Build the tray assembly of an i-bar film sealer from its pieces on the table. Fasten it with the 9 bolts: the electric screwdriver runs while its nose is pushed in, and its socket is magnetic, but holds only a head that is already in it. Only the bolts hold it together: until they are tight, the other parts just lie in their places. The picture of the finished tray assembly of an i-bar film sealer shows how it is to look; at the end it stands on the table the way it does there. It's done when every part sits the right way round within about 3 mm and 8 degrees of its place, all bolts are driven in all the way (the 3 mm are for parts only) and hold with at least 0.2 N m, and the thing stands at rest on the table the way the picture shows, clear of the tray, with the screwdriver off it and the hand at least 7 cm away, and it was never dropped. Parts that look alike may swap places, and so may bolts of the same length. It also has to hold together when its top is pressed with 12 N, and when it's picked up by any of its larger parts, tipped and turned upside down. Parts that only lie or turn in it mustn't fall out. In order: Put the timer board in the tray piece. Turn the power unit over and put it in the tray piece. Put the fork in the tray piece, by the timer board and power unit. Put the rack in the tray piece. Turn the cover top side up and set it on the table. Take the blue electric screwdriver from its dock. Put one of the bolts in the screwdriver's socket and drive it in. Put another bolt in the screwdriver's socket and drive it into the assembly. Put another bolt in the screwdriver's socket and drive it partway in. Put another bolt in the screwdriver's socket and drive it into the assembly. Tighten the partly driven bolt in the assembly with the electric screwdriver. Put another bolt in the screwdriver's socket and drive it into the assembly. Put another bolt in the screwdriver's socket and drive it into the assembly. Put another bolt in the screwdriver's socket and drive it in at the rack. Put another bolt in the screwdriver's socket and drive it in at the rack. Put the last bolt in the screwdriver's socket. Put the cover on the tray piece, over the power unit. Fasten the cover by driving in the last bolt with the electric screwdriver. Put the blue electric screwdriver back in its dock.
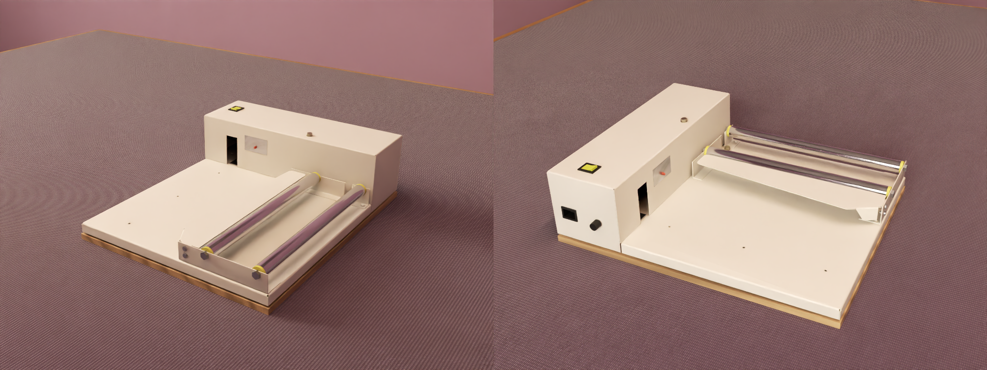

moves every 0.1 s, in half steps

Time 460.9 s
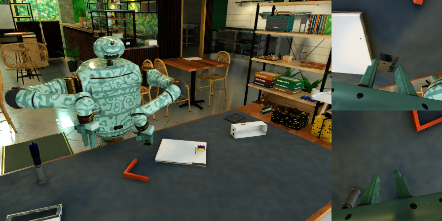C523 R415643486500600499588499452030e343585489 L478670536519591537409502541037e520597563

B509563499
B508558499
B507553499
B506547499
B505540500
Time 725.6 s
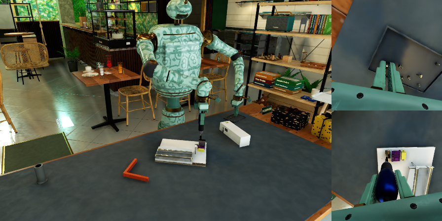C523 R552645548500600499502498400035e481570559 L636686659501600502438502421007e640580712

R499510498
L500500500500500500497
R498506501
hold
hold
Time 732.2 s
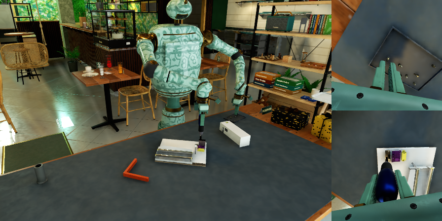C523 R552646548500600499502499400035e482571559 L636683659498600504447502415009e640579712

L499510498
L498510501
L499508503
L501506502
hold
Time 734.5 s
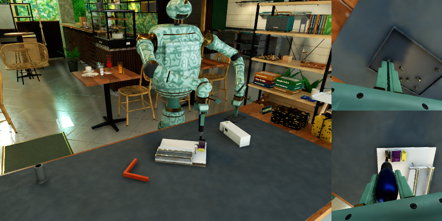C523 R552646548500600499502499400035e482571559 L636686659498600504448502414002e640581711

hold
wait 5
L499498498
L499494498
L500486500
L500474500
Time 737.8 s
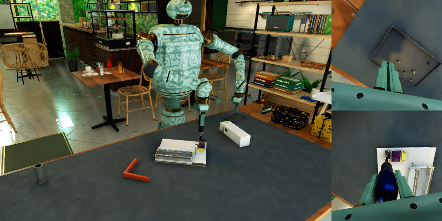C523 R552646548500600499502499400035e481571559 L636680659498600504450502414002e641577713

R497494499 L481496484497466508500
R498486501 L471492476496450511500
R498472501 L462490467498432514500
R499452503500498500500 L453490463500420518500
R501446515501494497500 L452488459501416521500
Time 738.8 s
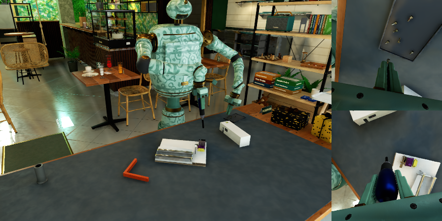C523 R553625566515599506529501404035e472564556 L613675640468594486574515435002e639583709

R509458598504456480500 L447490459517418532500
R511460601502454481500 L447490459520420533500
R510466595499458485500 L452488459521422534500
R511472588497464488500 L453486458524422537500
R511484570496472491500 L453486458527424538500
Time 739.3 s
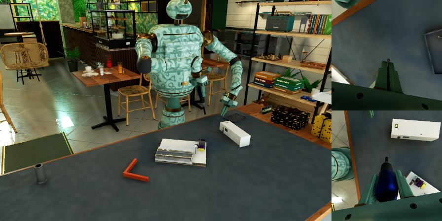C523 R555617589525596512560495420035e473564556 L599672630455586477589546498002e636589705

R510500548497480495500 L454486460530426539500
R508510527499488498500 L454486460531428541500
R506512513 L452486456534430544500
R503508505 L452486456537430544500
L452486459538432546500
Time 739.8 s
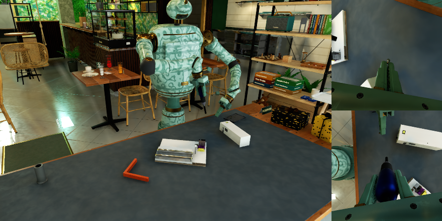C523 R557619596525596513567492427035e477567557 L585667617442574466538562569002e633595699

L451486462539436545500
L451488462543438548500
L452486459544442550500
L452486456547442551500
L459486460542450546500
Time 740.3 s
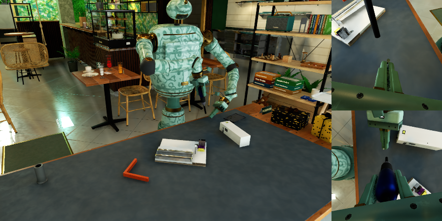C523 R557619596525596513567492427035e477567557 L572664605432561459469528591002e629600692

L465488468537458540500
L474492477528468531500
L482492486518480520500
L490496494510490511500
L496498497
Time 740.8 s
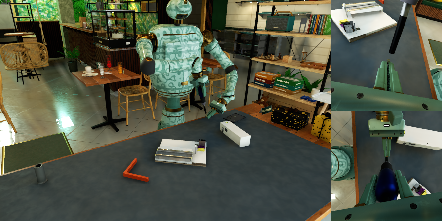C523 R557619596525596513567492427035e477567557 L567662600429554455447501585002e626602688

hold
hold
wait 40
L498498501500500500497
L498496501
L498492501
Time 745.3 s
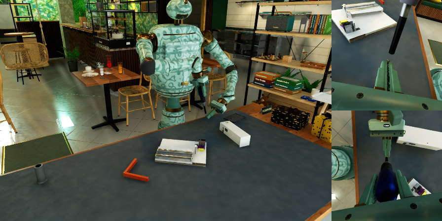C523 R557619596525596513567492427035e477567557 L567661600429555455448502585002e626602688

L498488501e510490497
L497486499
L496486497
L496486500
L497488499
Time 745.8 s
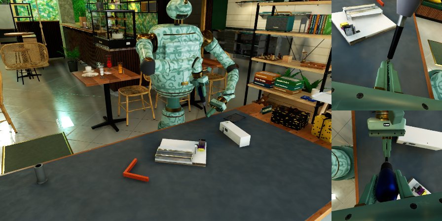C523 R557619596525596513567492427035e477567557 L566658600429555455448502585002e628600687

L497490499
L497492499
L497494499
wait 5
L498496501
hold
hold
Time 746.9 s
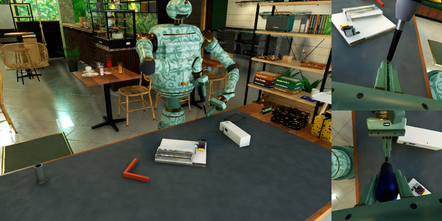C523 R557619596525596513567493427035e477566557 L566657600429555455448502585002e629600687

L498498501
L497500499
hold
L499498498
L502496499
R501500502504506498500 L503496501
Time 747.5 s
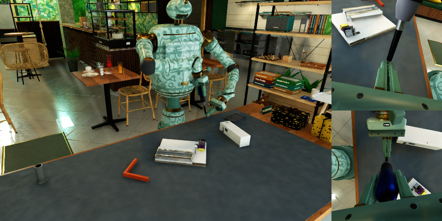C523 R557619596525596513567492426035e477566557 L566657599429555455448502585002e628600687

R501500502507520501500 L502496504
R498500501509532505500 L498498505
R498502501510536506500 L495498504
R500500500510538506500 L495498503
R500500500510542506500 L495498498
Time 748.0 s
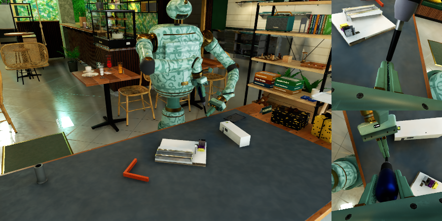C523 R557619596525596514549500413035e477566557 L566657600429555455447502585002e628600688

R500500500510546506500 L496498497
R500500500512550506500 L501498497
R501498502514554507500 L504498498
R499496503515558508500 L503498501
R499496503516560510500 L502498504
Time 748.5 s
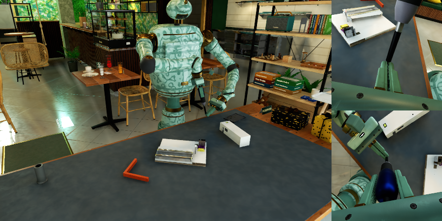C523 R558619595525596513499514401035e477564556 L566657599429554455448502585002e628600687

R499498503518562509500
R498498501516562510500
R498498501516562510500 L499498503
R498498501516562510500 L498498501
R500498500514558511500 L497498499
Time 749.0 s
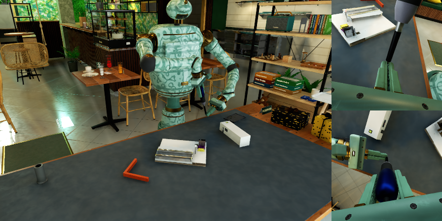C523 R558619594525596514444526421035e477562556 L566657600429555455448502585001e629600687

R500498500508538507500
R500498500500502500500
R500498500494482496500
R500498500496486497500
L501498502
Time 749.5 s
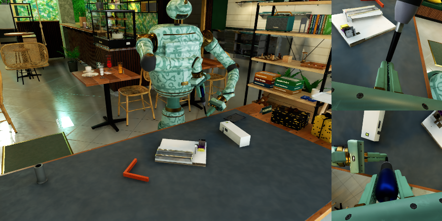C523 R558619594524596514437526426035e478561556 L566657599429555455447502585002e628600687

hold
hold
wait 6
L498498501500500500515
L498500501500500500510
hold
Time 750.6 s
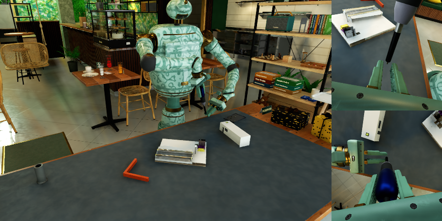C523 R558619594524596514438526426035e478561556 L566657600429555455447502585012e629600687

hold
hold
hold
hold
hold
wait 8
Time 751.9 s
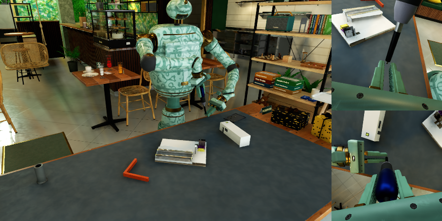C523 R558619594524596514438526426035e478561556 L566657600429555455448502585012e628600687

R498496501
R497490499
R496486497500498500500 L504500503498502496500
R494482492498496501500 L508502507493508490500
R491482480496492502500 L517504516485516483500
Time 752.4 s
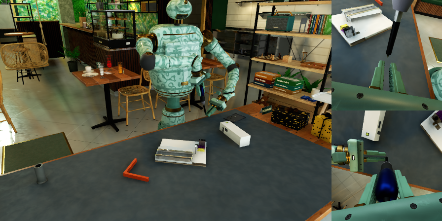C523 R557617593523596513439525425035e477560555 L567657601430556456451507587012e629599687

R487488460492486502500 L528508526478526473500
R485504441491478504500e479502499 L541514534471534463500
R483520424487470506500 L548518539465544455500
R485530412486466509500 L552520544463550451500
R487534404485462510500 L556520547464554448500
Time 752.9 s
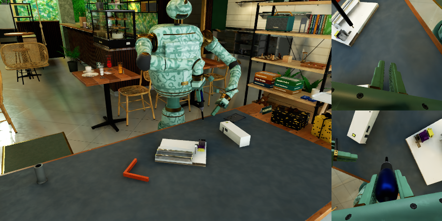C523 R553621574515599509459514410035e473560555 L579662611439569462495545589012e633595694

R487532404485462510500 L556518547468558451500
R486530402485460510500 L556518548469560453500
R486532405487460511500 L556516548471562454500
R485536409489464510500 L557518550474564455500
R486540425489470510500 L556518548477566456500
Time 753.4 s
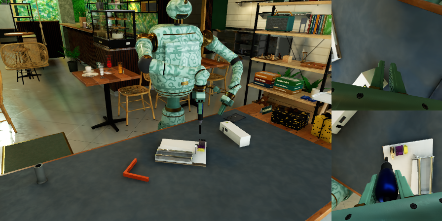C523 R550631550503600502492502400035e475564556 L594667624453584472562554557012e637588700

R490540443493476508500 L555520549480570459500
R493534463495484504500 L554520547481572460500
R496522482496492502500 L555518545485572463500
R499512494 L556518547487572464500
L555516545490574465500
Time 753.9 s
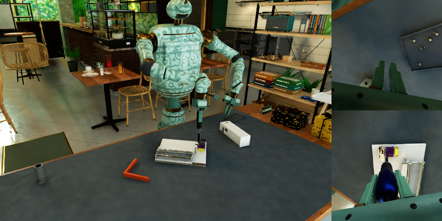C523 R548638543500600499502499400035e478568557 L610673637470594484595529495012e640583705

L554514547493576468500
L556514548496576469500
L558516548499574470500
L553516546501570475500
L548516539503562479500
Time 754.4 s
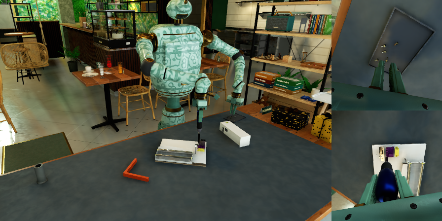C523 R548638543500600499502499400035e478568557 L626677649489599496574506433012e641579708

L535518532505550482500
L524518522503536488500
L512514512502520495500
L505510506501508497500
hold
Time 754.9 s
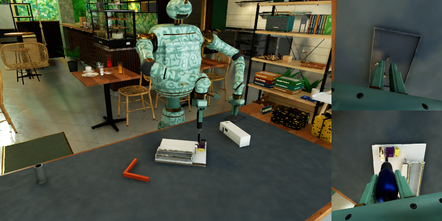C523 R548638543500600499502499400035e478568557 L631681653496600500557502418012e641579709

hold
hold
hold
hold
hold
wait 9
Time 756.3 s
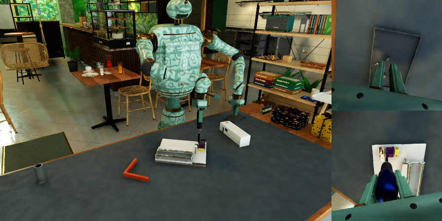C523 R548638543500600499502499400035e478568557 L631681653496600500557502418012e641580709

hold
hold
hold
hold
hold
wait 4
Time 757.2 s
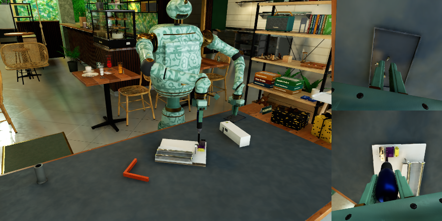C523 R548638543500600499502499400035e478568557 L631681653496600500557502418012e641580709

hold
hold
hold
hold
hold
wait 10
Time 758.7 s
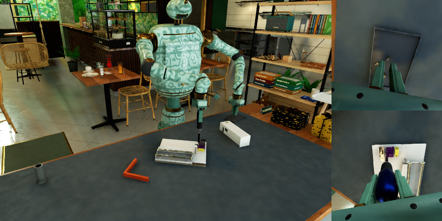C523 R548638543500600499502499400035e478568557 L631681653496600500557502418012e641580709

hold
hold
hold
hold
hold
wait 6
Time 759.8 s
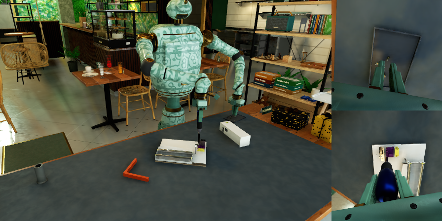C523 R548638543500600499502499400035e478568557 L631681653496600500557502418012e641580709

hold
hold
hold
hold
hold
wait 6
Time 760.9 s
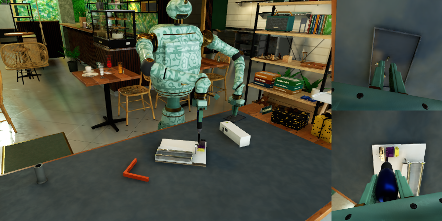C523 R548638543500600499502499400035e478568557 L631681653496600500557502418012e641580709

R498500501 L500500500500500500497
R498502501 L497504499500498500509
R497506499 L497506499500498500497
R499506498 L500508500500498500500
R500506500 L500508500500498500505
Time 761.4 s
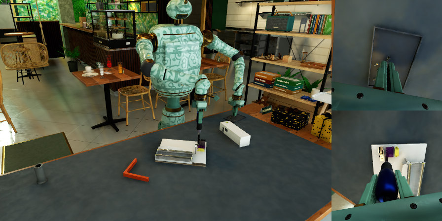C523 R548640543500600499502499400035e478569558 L631682652496600500559502419005e640581708

R498506501 L499508498500498500500
R498506501 L497508499500498500500
R498504501 L497510499
R501502502 L500510500
L500508500
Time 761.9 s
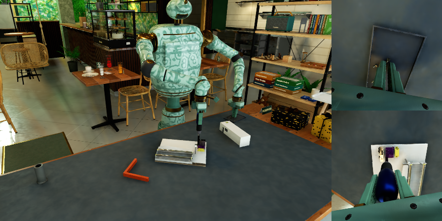C523 R548642543500600499502499400035e478570558 L630685652496600500559502420007e640582707

R498500501 L500504500
R498502501
R498502501 L501500502
R498498501 L500500500
hold
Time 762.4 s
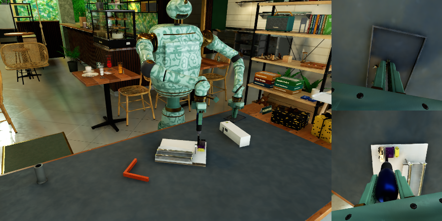C523 R548642543500600498502498400035e478570558 L631686652496600500559502420007e640583707

hold
L498498501
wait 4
R501498502
hold
R502498504
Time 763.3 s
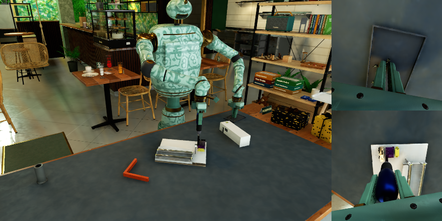C523 R548642543500600498502498400035e478570558 L630686652496600500559502420007e640583707

hold
R499498503
R498498501
R497498499
R497500499
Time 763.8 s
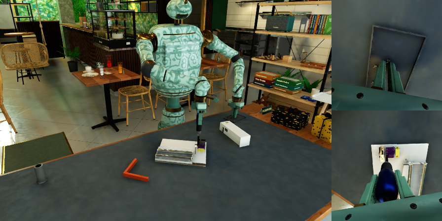C523 R548642543500600499502499400035e478570558 L630686652496600500559502420007e640583707

R499500498
R501498497
R504498498
hold
R502500504
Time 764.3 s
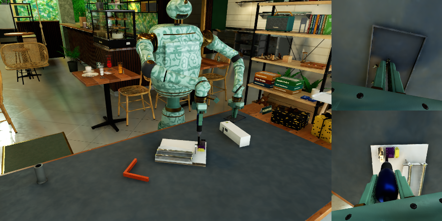C523 R548643543500600499502499400035e478570558 L630686652496600500559502420007e640583707

hold
R500500504
R497500504
R495500503
R496498500
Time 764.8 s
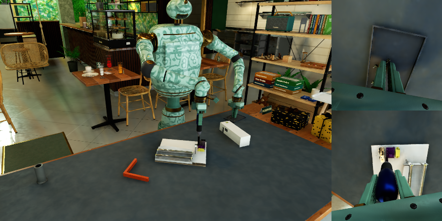C523 R548643544500600498502498400035e478571558 L630686652496600500559502420007e640583707

R499498498
hold
hold
hold
hold
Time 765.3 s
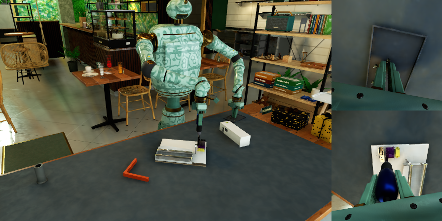C523 R548643543500600499502499400035e478571558 L630686652496600500559502420007e640583707

Re495526509
hold
R498500501
hold
L501502502
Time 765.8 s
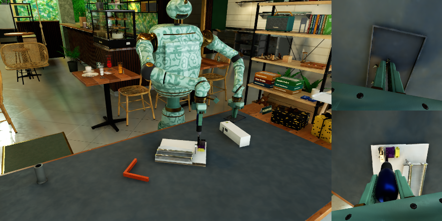C523 R548643543500600499502499400035e478574560 L630686652496600500559502420007e640583707

L500504504500500500497
R498502501
R498506501
R498508501 L500500500500500500509
R498508501
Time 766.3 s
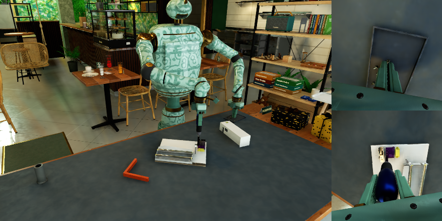C523 R548644543500600499502499400035e478574560 L630686652496600500559502420006e639583707

L500500500500500500497
L500500500500500500497
hold
hold
L500496500
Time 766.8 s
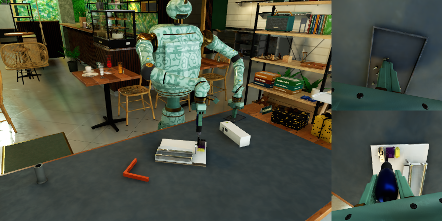C523 R548644543500600498502498400035e478574560 L630686652496600500559502420000e639583707

L498490501
L500480500
L500472500
L500472500
L499480498
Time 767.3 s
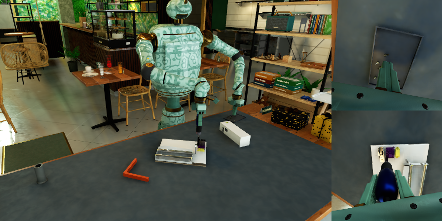C523 R548644543500600498502498400035e478574560 L630681653496600500559502420000e641580708

R498502501 L500488500
R498498501
hold
hold
hold
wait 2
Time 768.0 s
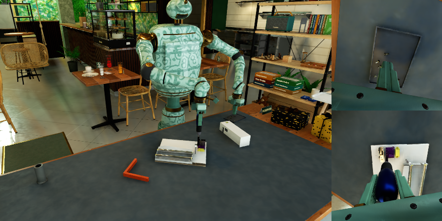C523 R548643543500600498502498400035e477574560 L630680653496600500559502420000e641579709

hold
hold
L500500500500500500512
hold
L499500498
